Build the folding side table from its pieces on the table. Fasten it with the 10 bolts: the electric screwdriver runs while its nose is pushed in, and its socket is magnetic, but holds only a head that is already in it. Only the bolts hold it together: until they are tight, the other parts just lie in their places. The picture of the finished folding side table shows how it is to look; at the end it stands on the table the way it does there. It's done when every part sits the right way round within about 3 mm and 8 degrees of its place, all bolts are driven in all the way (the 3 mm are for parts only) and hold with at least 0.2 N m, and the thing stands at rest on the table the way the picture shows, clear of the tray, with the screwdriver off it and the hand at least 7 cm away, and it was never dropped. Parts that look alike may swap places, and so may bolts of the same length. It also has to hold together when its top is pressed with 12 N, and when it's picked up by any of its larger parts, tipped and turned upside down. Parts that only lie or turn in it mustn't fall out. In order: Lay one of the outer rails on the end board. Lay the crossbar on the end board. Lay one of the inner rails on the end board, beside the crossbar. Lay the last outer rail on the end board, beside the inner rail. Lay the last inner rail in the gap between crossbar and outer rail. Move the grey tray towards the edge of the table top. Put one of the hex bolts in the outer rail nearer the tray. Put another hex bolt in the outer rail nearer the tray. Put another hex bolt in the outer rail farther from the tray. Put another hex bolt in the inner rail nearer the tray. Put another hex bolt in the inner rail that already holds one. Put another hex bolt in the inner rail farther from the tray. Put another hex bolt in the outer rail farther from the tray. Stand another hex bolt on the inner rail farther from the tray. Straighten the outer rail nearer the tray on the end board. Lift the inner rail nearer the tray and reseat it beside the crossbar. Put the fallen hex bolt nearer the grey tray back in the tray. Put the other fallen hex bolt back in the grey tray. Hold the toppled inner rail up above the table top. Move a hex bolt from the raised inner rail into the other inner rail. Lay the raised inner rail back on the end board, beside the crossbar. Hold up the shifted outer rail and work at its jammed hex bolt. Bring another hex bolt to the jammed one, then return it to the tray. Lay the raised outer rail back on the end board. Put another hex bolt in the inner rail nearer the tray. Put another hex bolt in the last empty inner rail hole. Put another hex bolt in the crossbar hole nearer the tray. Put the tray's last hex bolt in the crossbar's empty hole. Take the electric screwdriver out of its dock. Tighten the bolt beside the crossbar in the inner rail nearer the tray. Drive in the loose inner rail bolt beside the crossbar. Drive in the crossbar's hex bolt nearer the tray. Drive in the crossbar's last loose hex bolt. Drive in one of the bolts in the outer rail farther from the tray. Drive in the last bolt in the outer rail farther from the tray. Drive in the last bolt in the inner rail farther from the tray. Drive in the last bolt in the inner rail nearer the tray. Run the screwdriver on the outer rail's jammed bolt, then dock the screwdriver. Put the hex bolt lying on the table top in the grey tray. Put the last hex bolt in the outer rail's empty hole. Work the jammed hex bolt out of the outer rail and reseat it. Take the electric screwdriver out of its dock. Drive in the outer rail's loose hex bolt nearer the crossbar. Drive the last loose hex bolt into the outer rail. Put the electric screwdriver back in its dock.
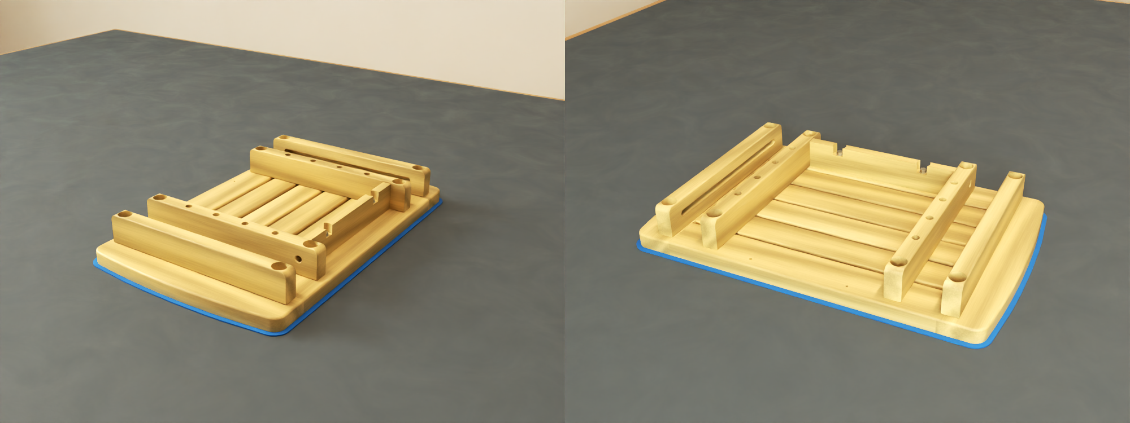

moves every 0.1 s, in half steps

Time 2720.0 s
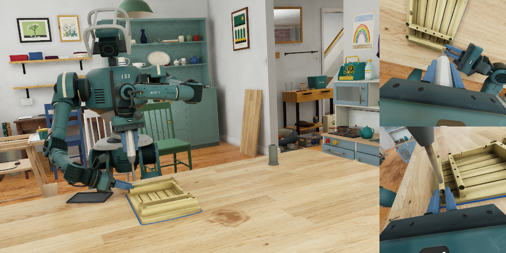C509 R439602556585543531534502406013e353569601 L441566556498600507409501458030e502520598

hold
hold
hold
hold
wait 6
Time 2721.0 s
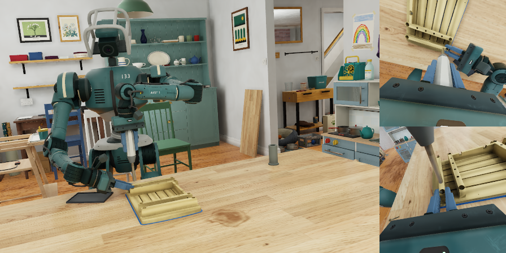C509 R439602556585543531534502406013e353569601 L441566556498600507409501458030e502520598

hold
hold
hold
hold
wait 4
